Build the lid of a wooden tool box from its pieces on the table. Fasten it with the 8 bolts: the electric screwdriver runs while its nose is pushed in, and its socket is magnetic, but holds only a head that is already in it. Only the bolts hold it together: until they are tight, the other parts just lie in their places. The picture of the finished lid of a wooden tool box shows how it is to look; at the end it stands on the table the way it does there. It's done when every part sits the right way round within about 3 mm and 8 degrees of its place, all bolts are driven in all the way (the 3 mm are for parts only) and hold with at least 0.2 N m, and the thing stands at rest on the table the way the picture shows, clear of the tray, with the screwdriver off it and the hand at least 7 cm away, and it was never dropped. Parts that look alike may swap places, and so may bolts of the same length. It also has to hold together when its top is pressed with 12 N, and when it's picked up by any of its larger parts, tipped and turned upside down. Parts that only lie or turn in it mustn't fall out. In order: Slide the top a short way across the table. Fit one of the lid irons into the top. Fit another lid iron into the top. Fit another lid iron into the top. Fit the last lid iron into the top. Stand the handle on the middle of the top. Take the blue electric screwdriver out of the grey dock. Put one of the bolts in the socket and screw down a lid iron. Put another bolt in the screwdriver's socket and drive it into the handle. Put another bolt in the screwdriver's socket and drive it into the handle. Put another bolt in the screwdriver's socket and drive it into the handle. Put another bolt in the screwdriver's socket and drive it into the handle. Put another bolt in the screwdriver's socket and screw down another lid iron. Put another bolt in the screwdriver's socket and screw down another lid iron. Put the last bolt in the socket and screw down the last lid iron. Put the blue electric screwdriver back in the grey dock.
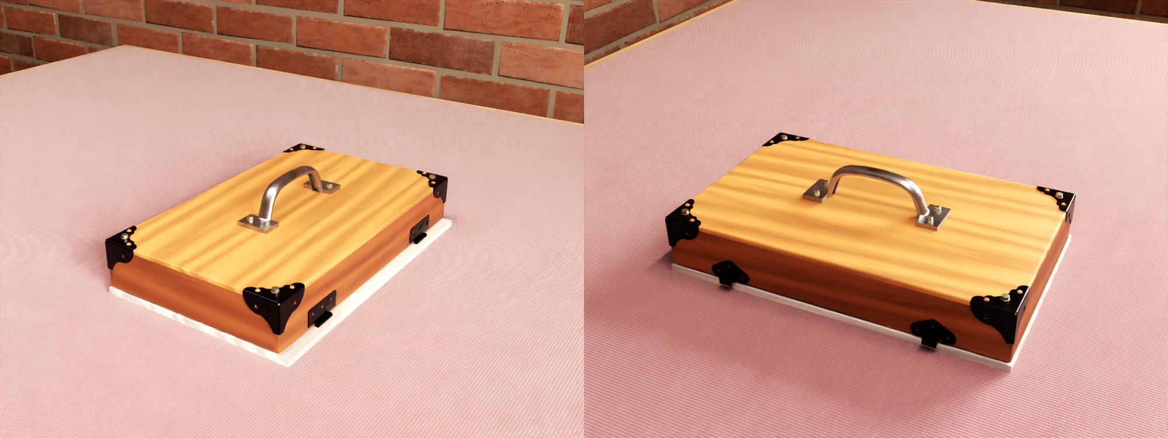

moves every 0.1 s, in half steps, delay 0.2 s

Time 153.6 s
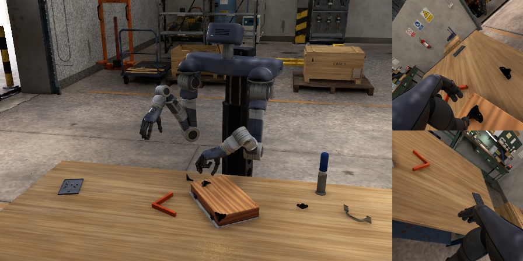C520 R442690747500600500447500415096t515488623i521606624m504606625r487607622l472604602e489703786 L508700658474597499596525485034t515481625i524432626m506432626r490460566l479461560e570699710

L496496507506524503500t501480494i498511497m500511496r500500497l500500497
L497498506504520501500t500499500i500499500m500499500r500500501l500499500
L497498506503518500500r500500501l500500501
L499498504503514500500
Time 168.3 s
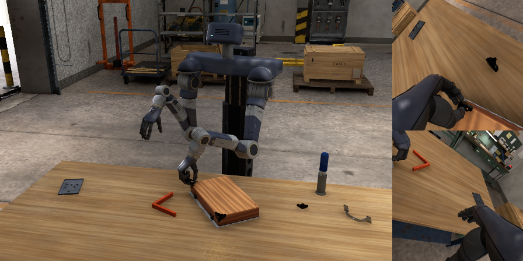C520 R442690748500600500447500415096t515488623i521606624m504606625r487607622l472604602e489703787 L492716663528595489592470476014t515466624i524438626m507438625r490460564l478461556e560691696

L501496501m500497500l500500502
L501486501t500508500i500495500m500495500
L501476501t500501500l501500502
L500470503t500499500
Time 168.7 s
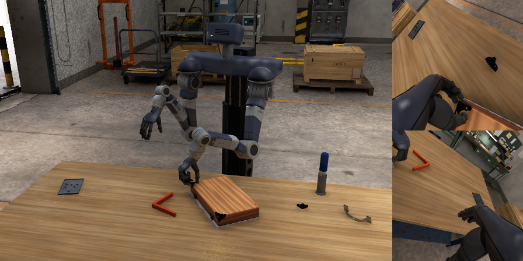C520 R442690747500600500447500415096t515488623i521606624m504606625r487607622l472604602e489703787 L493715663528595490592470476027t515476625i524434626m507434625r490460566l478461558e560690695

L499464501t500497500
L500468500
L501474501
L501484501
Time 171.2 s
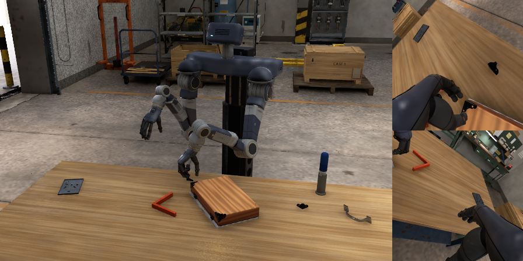C520 R442690747500600500447500415096t515488623i521606624m504606625r487607622l472604602e489703787 L493707663528595490592470476029t515475624i524432626m507431625r490460566l479461560e558688693

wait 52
L501496501
L501480501
L501460501
L501442501e487476472
L503428503
L504414501
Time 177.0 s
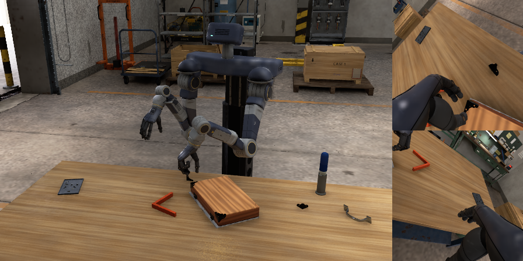C520 R442690747500600500447500415096t515488623i521606624m504606625r487607622l472604602e489703787 L492699663528595489592470476029t515475624i524432626m507431625r490460566l479461560e556685689

L501404501
L499402501e491434441
L500406503e513420426
L506418500e519422434
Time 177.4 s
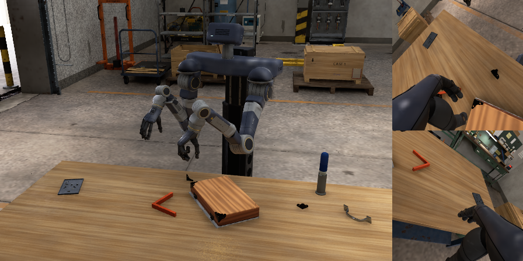C520 R442690748500600500447500415096t515488623i521606624m504606625r487607622l472604602e489703787 L492679663528596489592471476029t515475624i524432626m507431625r490460566l479461560e552675680

L506428500e513430450
L503438500e509438463
L501448501e506448473
L501460501
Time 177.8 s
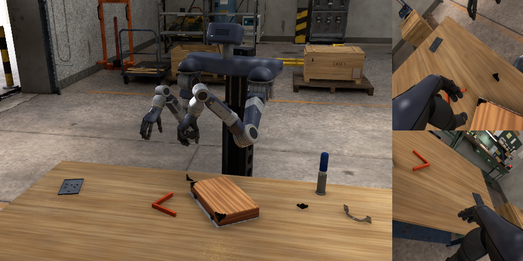C520 R442690747500600500447500415096t515488623i521606624m504606625r487607622l472604602e489703787 L493663663528595489592470476029t515475624i524432626m507431625r490460566l479461560e555659668

L501472501e501470487
L500484503
L501494501
L501498501500500500500
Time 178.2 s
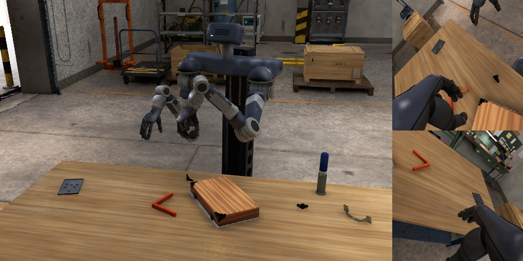C520 R442690747500600500447500415096t515488623i521606624m504606625r487607622l472604602e489703787 L493657663528595489592470476029t515475624i524432626m507431625r490460566l479461560e556653665

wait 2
B500501501
B499508505
B496518512
B494530520
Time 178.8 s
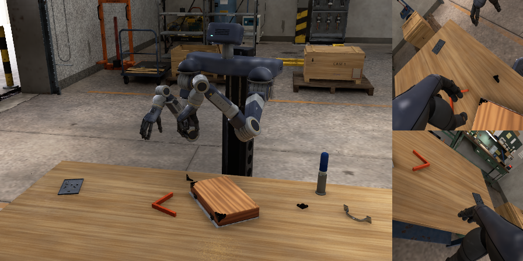C520 R442690747500600500447500415096t515488623i521606624m504606625r487607622l472604602e490703786 L493657662528595490592470476029t515475624i524432626m507431625r490460566l479461560e558653665

B492540527
B490549532
B489556537
B488561540
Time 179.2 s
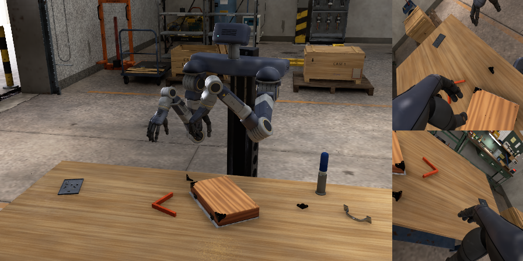C520 R458690735500600500453500412096t515488623i521606624m504606625r487607622l472604602e506703776 L515657654529595491594470483029t515475624i524432626m507431625r490460566l479461560e582653661

B487563542
B486563543
B486561542
B487558539
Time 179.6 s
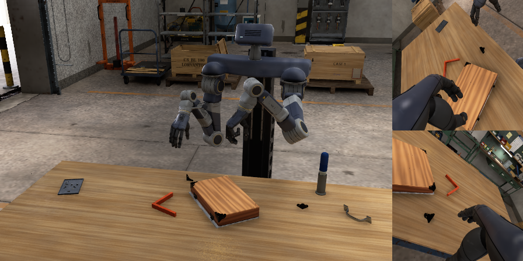C520 R490690716500600500464500407096t515488623i521606624m504606625r487607622l472604602e533703762 L556657642530595495595470494029t515475624i524432626m507431625r490460566l479461560e623653657

B489552535
B491544529
B494535523
B496524516
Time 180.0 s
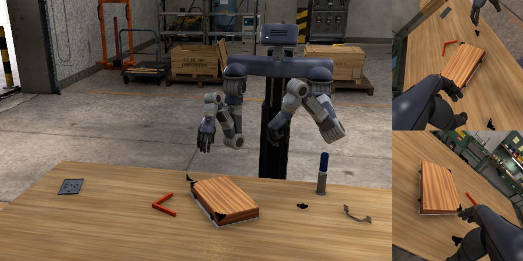C520 R521689702500600500475500403096t515488623i521606624m504606625r487607622l472604602e556703753 L596657637530596499595471505029t515475624i524432626m507431625r490460566l479461560e657653659

B498513509
hold
hold
hold
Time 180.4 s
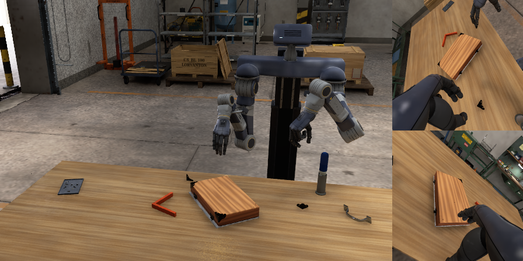C520 R533689698500600500479500402096t515488623i521606624m504606625r487607622l472604602e564703751 L610657635530596500595471509029t515475624i524432626m507431625r490460566l479461560e668653660

hold
hold
hold
hold
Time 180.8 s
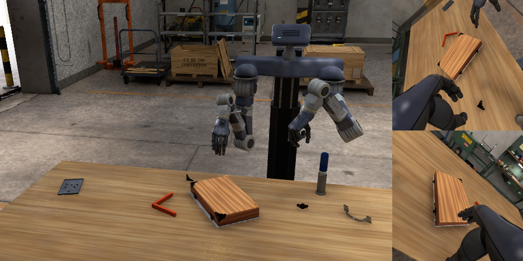C520 R532690698500600500479500402096t515488623i521606624m504606625r487607622l472604602e564703751 L609657636530595500595470509029t515475624i524432626m507431625r490460566l479461560e667653660

hold
hold
hold
hold
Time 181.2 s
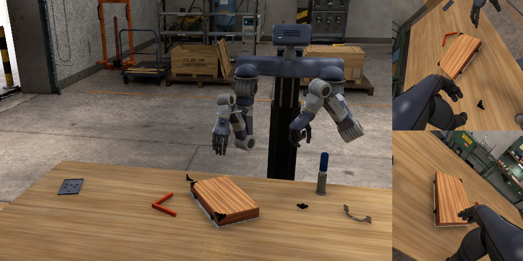C520 R532690698500600500479500402096t515488623i521606624m504606625r487607622l472604602e564703751 L609657636530595500595470509029t515475624i524432626m507431625r490460566l479461560e667653660

Ri499500500m500496500
Ri497500500m500476497r500484501l500495502
Ri496500500m501449480r500456492l502471507
Ri495500500m502445456r502438465l506442491
Rm502465456r503452448l507441463
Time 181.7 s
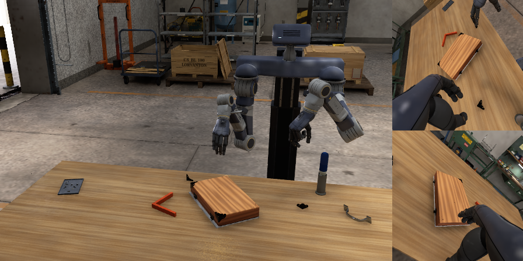C520 R532690698500600500479500402089t515488623i518606624m504579621r487587622l472595606e564703751 L609657636530595500595470509029t515475624i524432626m507431625r490460566l479461560e667653660

Rm501488473r502478457l505467455
Rm501497492l501493468
Rm500499495r500500495l500501489
Rr500500498
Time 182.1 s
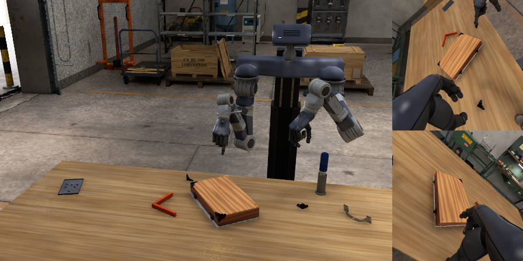C520 R532690698500600500479500402072t515488623i515605624m506544578r490540570l478539565e564703751 L609657636530595500595470509029t515475624i524432626m507431625r490460566l479461560e667653660

Rr500500498l500500498
Rr500500498l500500498
Rr500500498
Rt500502501i500494502r500501498l501500498
R496500502500506500500t500511501i500484500
R487500502500512500500t500512501i500484498
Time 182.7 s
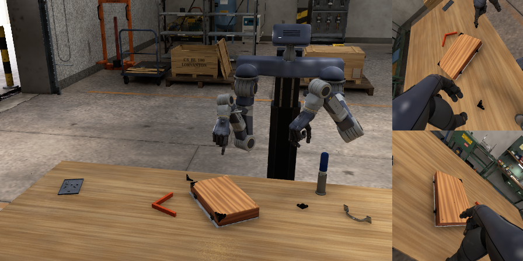C520 R532690698500600500479500402071t515488623i515604624m506544574r490540567l479539561e564703751 L609657636530595500595470509029t515475624i524432626m507431625r490460566l479461560e667653660

R480502501500520500500t500513501i500489495
R476502500500526500500i501489484
R473504500500530500500i501489485
R467504500499534501500t500501497i501490489
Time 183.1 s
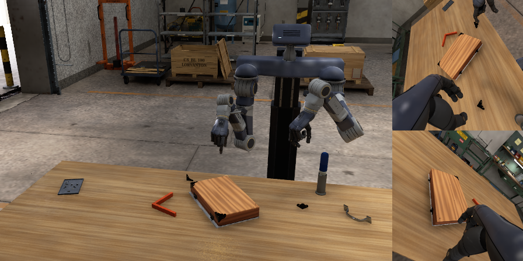C520 R529690698500600500468500405048t515502627i515587621m506544574r490540566l479539560e564703751 L609657636530595500595470509029t515475624i524432626m507431625r490460566l479461560e667653660

R466506502499536501500t500505493i501490496
R466506502500536500500t500510486i501489500
R465508501500536500500t500511484i501489500
R463508499499536501500t501510488i501495500
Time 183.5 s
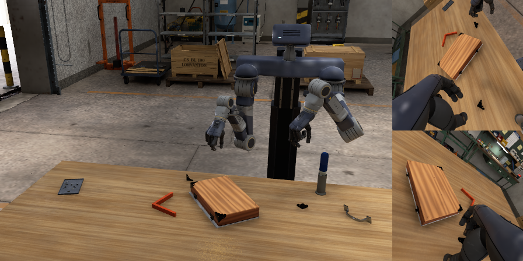C520 R522691697500600500445500417035t516507621i517572608m506544574r490540566l479539560e564703751 L609657636530595500595470509029t515475624i524432626m507431625r490460566l479461560e667653660

R465510501500536503500t501509494i500496500
R466510502501536501500t501510498i500498500
R466512502500536500500t501511499
R465514501500538500500t501509500
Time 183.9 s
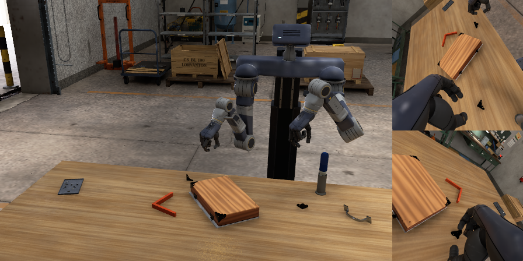C520 R514694697500600500424500435018t516520607i518564608m506543574r490540566l479539560e563703750 L609657636530595500595470509029t515475624i524432626m507431625r490460566l479461560e667653660

R465518501500538500500t500501499i501495498m500500499
R466518499499536501500t500507496i502488494m500500497r500500497l500500498
R465520501500536503500t502513493i504483490m500500497l500500497
R465520501501536501500t502513494i503488493m500500497r500500497
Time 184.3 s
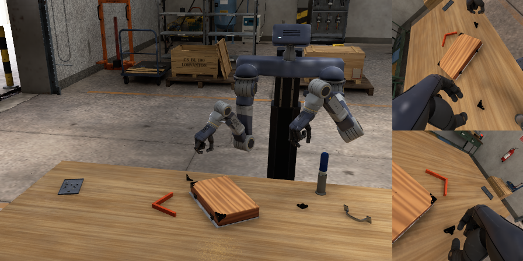C520 R506697697500600500409500459008t517529606i518561607m506543573r490540566l479539560e562703748 L609657636530595500595470509029t515475624i524432626m507431625r490460566l479461560e667653660

R466522499500536500500t500497503i498510505m500500502r500500502l500500502
R466524499500536500500t499494504m500500504r500500502l500500502
R467524500500536500500t499493504r500500502
R469522502499534501500r500500501l500500501
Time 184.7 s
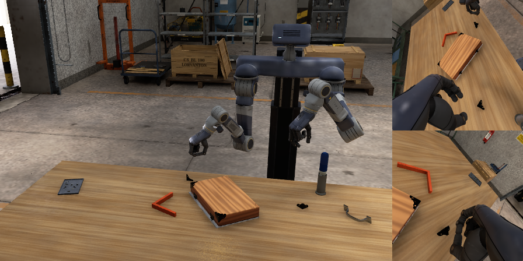C520 R498702696500600500401500485000t518536604i522555605m506543572r490540564l479539558e561702745 L609657636530595500595470509029t515475624i524432626m507431625r490460566l479461560e667653660

R472522502499530501500r500500501
R475518501500526500500
R479514503500522500500
R483512501501518501500
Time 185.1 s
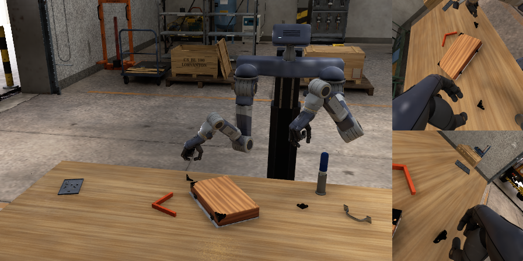C520 R491707696500600500400500509006t517531606i518562608m506543575r490540566l478539560e559702741 L609657636530595500595470509029t515475624i524432626m507431625r490460566l479461560e667653660

R486510501500514503500
R492508500499510501500
R496504502500506500500
R499500501
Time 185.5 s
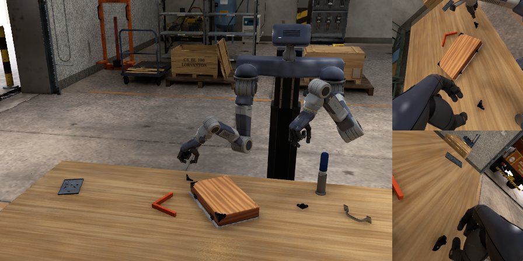C520 R487710696499600500402499522006t517531606i518562608m506543575r490540566l478539560e558701739 L609657636530595500595470509029t515475624i524432626m507431625r490460566l479461560e667653660

hold
hold
hold
hold
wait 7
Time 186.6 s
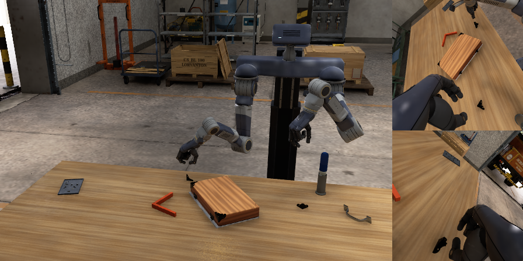C520 R487710696500600500403499524006t517531606i518562608m506543575r490540566l478539560e558701738 L609657636530595500595470509029t515475624i524432626m507431625r490460566l479461560e667653660

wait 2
R500504503
R499520504
R499538504500502500500
R497548506
R497552506
R497548506
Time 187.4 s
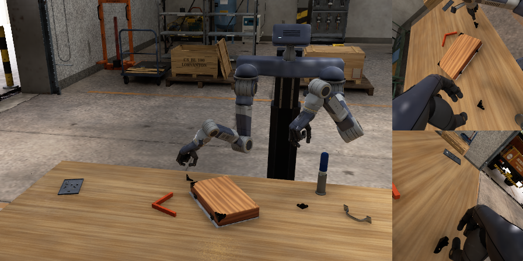C520 R486716696500600501403500524006t517531606i518562608m506543575r490540566l478539560e560702742 L609657636530595500595470509029t515475624i524432626m507431625r490460566l479461560e667653660

R500540503
R501530501
R501520501
hold
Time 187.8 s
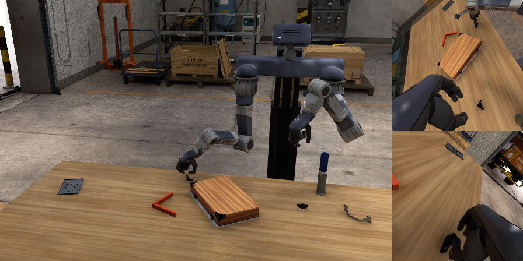C520 R486726697500600501403500525006t517531606i518562608m506543575r490540566l478539560e562702746 L609657636530595500595470509029t515475624i524432626m507431625r490460566l479461560e667653660

hold
hold
hold
hold
hold
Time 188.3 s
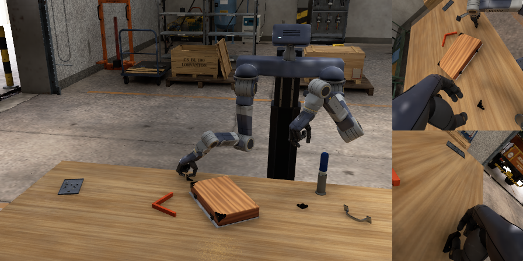C520 R486728697500600500403499525006t517531606i518562608m506543575r490540566l478539560e562703746 L609657636530595500595470509029t515475624i524432626m507431625r490460566l479461560e667653660

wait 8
Rt500505500i500495500
hold
hold
Ri500495500
Rt500501500i500495500
Rt500501500i500495500
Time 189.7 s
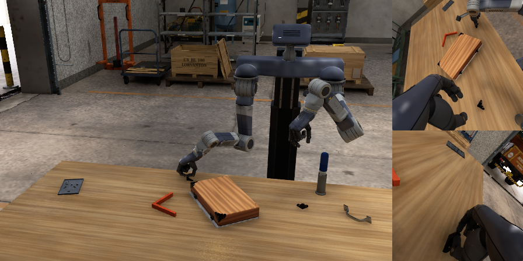C520 R486728697500600500403499525000t517536606i518557608m506543575r490540566l478539560e562703746 L609657636530595500595470509029t515475624i524432626m507431625r490460566l479461560e667653660

Rt500502500i500495500
Rt500503500i500497500
Rt500504500
Rt500499500i500499499
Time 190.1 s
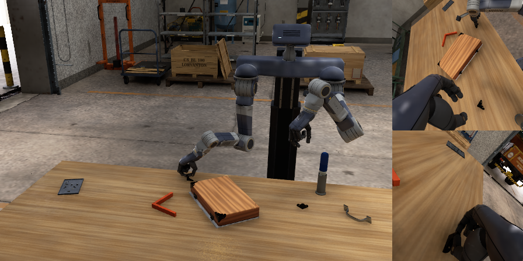C520 R486728697500600500403499525000t517538607i519552609m506543574r490540566l478539560e562703746 L609657636530595500595470509029t515475624i524432626m507431625r490460566l479461560e667653660

Rt501501499i501496498m500500499r500500499l501500499
Rt501501498i501496497m500500497r500500497l501500497
Rt501503498i501496498
Rm500500497r500500497
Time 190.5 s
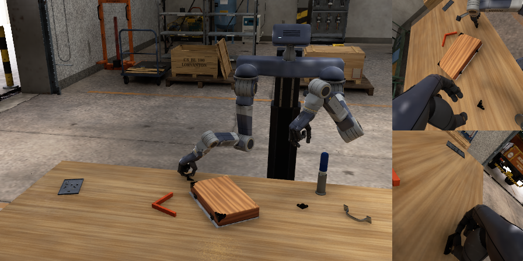C520 R486728697500600500403499525000t518538606i519551608m506543573r490540565l479539559e562703746 L609657636530595500595470509029t515475624i524432626m507431625r490460566l479461560e667653660

Rt500503499m500500497r500500497l500500498
Rm500500497l500500498
Rm500500497r500501498l500501498
Rm500500497r500501498l500501498
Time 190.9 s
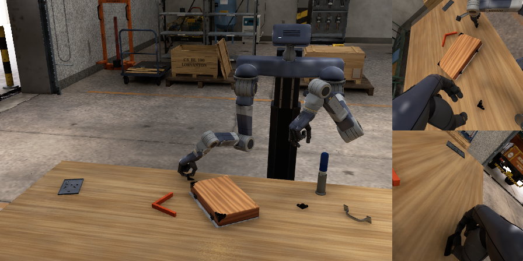C520 R486728697500600500403499525000t518539606i520551608m506543569r490540561l479539555e562703746 L609657636530595500595470509029t515475624i524432626m507431625r490460566l479461560e667653660

Rm500501498
Rr500501499
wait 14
Ri500498499
hold
hold
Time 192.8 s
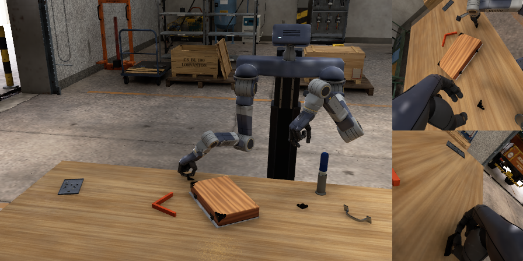C520 R486728697500600500403499525000t518539606i520551608m506544567r490542559l478540554e562703746 L609657636530595500595470509029t515475624i524432626m507431625r490460566l479461560e667653660

R501492501
R501476501
R501464501
R500462503
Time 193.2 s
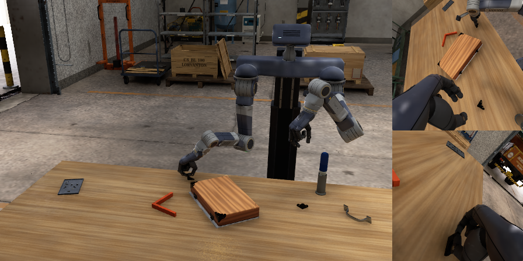C520 R486726697500600500403499524000t518539606i519551608m506544567r490542559l478540554e561702746 L609657636530595500595470509029t515475624i524432626m507431625r490460566l479461560e667653660

R500468503
R501474501
R501482501499500499500
hold
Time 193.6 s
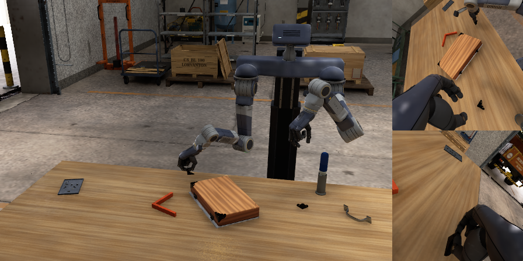C520 R486719697500600500403499525000t518539606i519551608m506544567r490542559l478540554e560702743 L609657636530595500595470509029t515475624i524432626m507431625r490460566l479461560e667653660

hold
hold
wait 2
B499495505
B497485516
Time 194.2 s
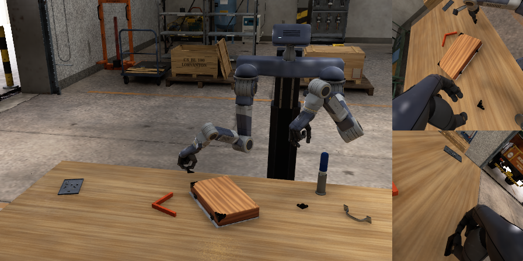C520 R486718697500600500403500525000t518539606i519551608m506544567r490542559l478540554e560702742 L609657636530595500595470509029t515475624i524432626m507431625r490460566l479461560e667653660

R499500501 B495471529
B494458541
B493448551
B493443557
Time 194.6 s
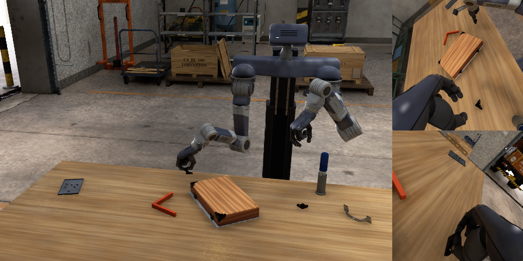C520 R480718689500600500401500515000t518539606i519551608m506544567r490542559l478540554e551702742 L609657640530595503594470519029t515475624i524432626m507431625r490460566l479461560e665653668

B493442559
B493444557
B493449551
B494457543
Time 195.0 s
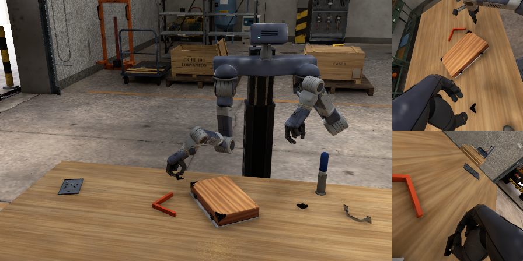C520 R471718675500600500400500499000t518539606i519551608m506544567r490542559l478540554e531702738 L606657647529595507590470533029t515475624i524432626m507431625r490460566l479461560e656653685

B495469531
B497483518
hold
hold
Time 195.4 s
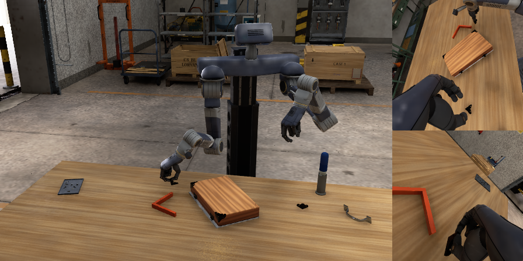C520 R466719666501600500401501489000t518539606i519551608m506544567r490542559l478540554e521702734 L603657651529595510586470542029t515475624i524432626m507431625r490460566l479461560e650653694

hold
hold
hold
hold
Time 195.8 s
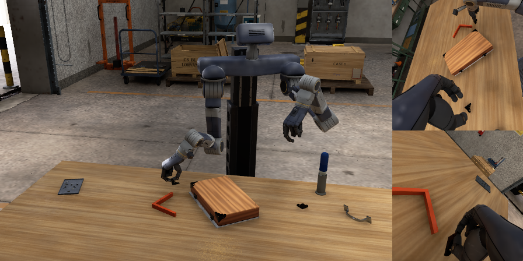C520 R467718666500600500401500489000t518539606i519551608m506544567r490542559l478540554e521702734 L605657651528595510586470542029t515475624i524432626m507431625r490460566l479461560e650653694

hold
hold
hold
hold
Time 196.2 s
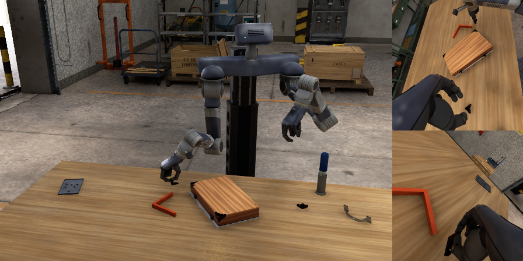C520 R467718666500600500401500489000t518539606i519551608m506544567r490542559l478540554e521702734 L604657651528595510586470542029t515475624i524432626m507431625r490460566l479461560e650653694

hold
hold
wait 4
R511496497500494500500
R522490490500488500500
